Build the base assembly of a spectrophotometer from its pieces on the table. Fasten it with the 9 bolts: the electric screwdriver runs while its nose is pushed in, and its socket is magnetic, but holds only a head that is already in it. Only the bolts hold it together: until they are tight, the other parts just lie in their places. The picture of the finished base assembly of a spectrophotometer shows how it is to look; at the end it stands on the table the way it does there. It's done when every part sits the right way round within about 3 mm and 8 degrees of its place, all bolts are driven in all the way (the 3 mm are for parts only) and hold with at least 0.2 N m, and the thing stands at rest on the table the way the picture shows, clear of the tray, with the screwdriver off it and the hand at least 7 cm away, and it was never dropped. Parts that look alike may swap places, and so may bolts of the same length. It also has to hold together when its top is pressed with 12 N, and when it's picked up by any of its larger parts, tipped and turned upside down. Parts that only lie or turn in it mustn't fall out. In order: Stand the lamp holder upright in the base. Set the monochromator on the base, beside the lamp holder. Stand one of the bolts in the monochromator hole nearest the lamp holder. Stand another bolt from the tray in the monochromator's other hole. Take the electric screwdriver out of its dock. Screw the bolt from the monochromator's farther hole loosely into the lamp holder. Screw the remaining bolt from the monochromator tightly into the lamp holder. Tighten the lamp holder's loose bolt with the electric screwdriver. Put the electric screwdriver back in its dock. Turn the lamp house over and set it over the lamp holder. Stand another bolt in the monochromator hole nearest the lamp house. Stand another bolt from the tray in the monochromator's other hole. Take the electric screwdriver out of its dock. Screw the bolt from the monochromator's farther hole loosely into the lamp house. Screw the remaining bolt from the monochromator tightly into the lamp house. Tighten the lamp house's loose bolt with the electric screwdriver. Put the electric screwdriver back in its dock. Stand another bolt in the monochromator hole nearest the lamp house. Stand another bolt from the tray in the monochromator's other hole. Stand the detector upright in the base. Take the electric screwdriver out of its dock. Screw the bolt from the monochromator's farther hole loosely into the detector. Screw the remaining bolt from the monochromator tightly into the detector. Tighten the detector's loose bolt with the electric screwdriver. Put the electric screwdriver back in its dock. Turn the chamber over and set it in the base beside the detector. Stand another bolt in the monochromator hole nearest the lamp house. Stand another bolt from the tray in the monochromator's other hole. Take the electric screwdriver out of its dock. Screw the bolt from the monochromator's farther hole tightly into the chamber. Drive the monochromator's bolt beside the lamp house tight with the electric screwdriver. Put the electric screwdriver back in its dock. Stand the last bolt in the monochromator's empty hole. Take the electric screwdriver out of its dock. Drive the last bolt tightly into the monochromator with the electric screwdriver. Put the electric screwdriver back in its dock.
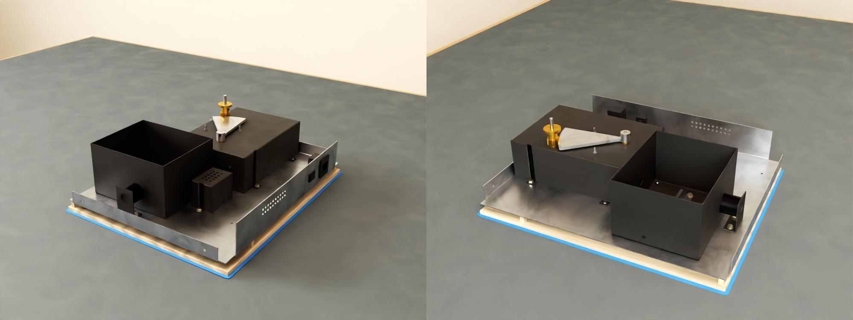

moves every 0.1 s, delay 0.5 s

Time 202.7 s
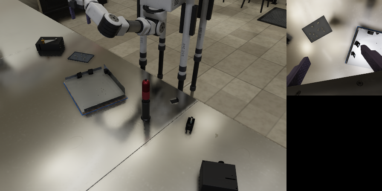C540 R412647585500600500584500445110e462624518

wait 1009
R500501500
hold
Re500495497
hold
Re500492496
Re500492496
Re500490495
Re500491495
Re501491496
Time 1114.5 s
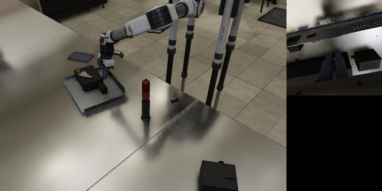C540 R445708530483598490553500415006e517603490

R499504499
hold
hold
hold
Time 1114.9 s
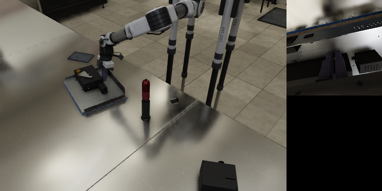C540 R445710529484598490553500415006e516605490

hold
hold
hold
hold
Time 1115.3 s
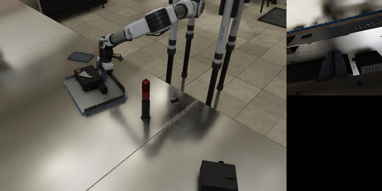C540 R444712529483598490553500415006e516606490

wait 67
R500500499
hold
R500500499
R500500499
hold
hold
hold
hold
hold
hold
hold
hold
hold
hold
hold
hold
hold
hold
R500501500
hold
hold
hold
hold
hold
hold
hold
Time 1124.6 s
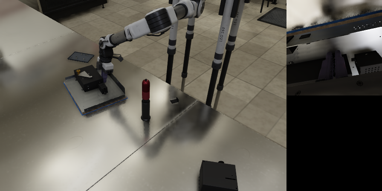C540 R444712528483598490553500415006e516606490

hold
hold
hold
hold
hold
hold
hold
R500500501
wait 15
R500501500
R500503500
R500505500
R500505500
R500503500
R500500500
hold
hold
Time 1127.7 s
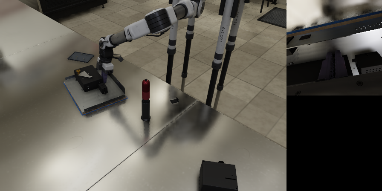C540 R444713529484598490553500415006e516607490

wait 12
R500500500500500500514
R500500500500500500506
hold
hold
hold
hold
hold
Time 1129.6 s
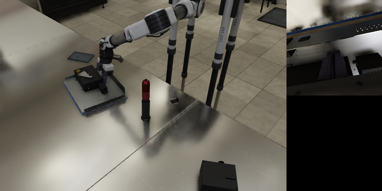C540 R444714529483598490553500415006e515607490

hold
hold
hold
hold
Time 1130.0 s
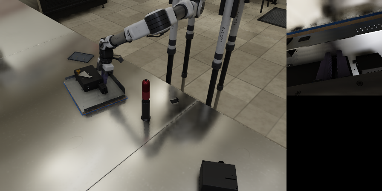C540 R444714529484598490553500415012e515607490

hold
hold
hold
hold
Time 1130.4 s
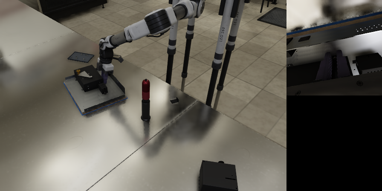C540 R444714529483598490553500415012e515607490

hold
hold
hold
hold
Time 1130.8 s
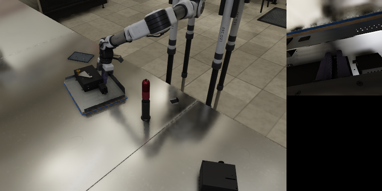C540 R444714529484598490553500415012e515607490

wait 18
R500499500
R500497500
R500496500
R500495500
R500495500
R500495500
R500497500
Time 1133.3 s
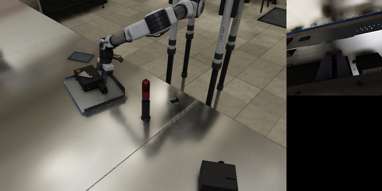C540 R444714529483598490553500415012e515607490

hold
hold
hold
hold
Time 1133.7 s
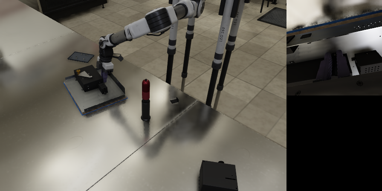C540 R444711529483598490553500415012e516606490

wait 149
R500498500
R502494501
R503487502
R503479502
R503473502
R503470501
R502474500
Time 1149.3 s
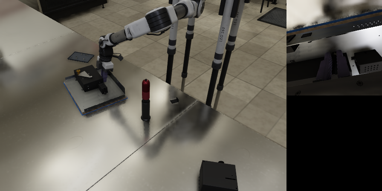C540 R444711529484598490553500415012e516605490

R500482499
R500490499
hold
hold
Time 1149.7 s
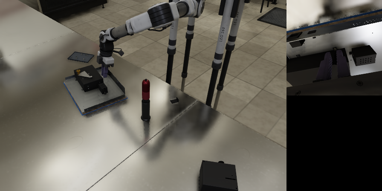C540 R446702529483598490553500415012e519599489

hold
hold
hold
hold
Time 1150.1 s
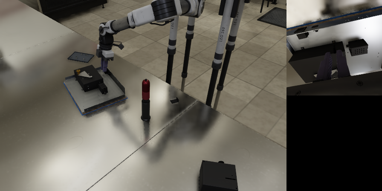C540 R446694529483598490553500415012e521594489

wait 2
B500498500
B500495500
B500491500
B500487500
B500482500
B500478500
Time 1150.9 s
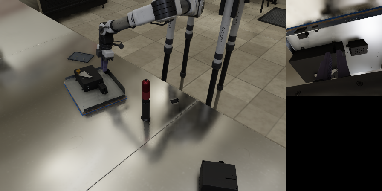C540 R446694529483598490553500415012e521594489

B500475500
B500472499
B501469499
B501466500
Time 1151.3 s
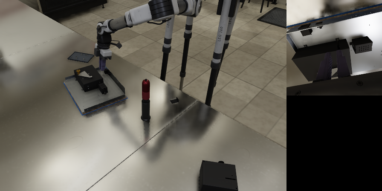C540 R442693532483598490553500415012e518594491

B500464500
B500461500
B500459500
B500458500
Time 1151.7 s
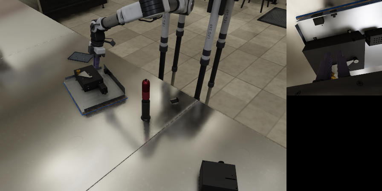C540 R433693538483598490553500415012e509594497

B500458499
B501457499
B501456500
B500456500
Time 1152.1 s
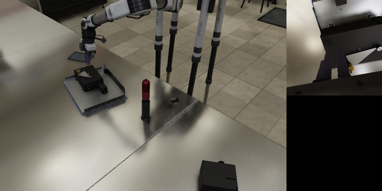C540 R421693546483598490553500415012e496594506

B500457499
B500459499
B500460500
B500461500
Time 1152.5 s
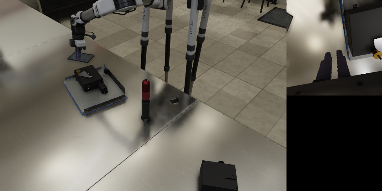C540 R403693558483598490553500415012e480594516

B501463500
B501466500
B500469500
B500472499
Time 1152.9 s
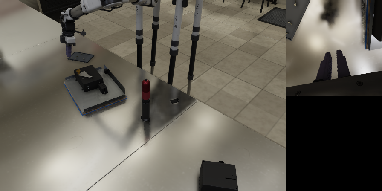C540 R387694568483598490553500415012e464594527

B500476499
B500479500
B500483500
B500487500
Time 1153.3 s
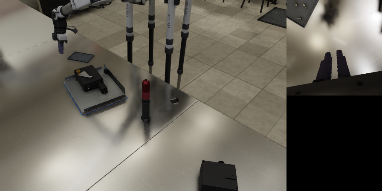C540 R374694577484598490553500415012e450594535

B500491500
B500495500
hold
hold
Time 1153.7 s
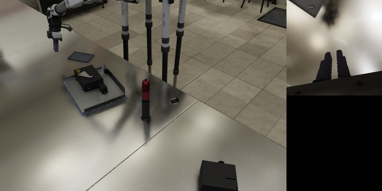C540 R365694582483598490552500415012e441594541

hold
hold
hold
hold
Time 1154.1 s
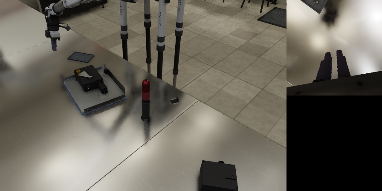C540 R362694584484598490552500415012e437594544

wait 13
R501500500500500499500
R505502502501501496500
R510505503502503491520
R518508506503506483500
R525511508504508476500
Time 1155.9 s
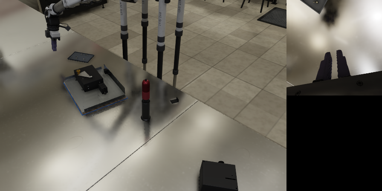C540 R362694584483598490552500415012e437594544

R530513509506510471500
R534514510507511469500
R535515510508510469500
R535515510509509469500
